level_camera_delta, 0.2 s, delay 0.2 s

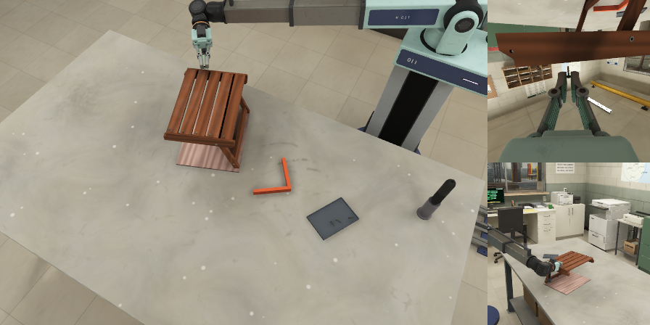R -139 954 1060, 11 24 -97, 99 -1 11, 6. Base. Camera 1177, 0 83 55, 100 0 0

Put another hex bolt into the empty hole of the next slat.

R501502500500500500497 B500500500
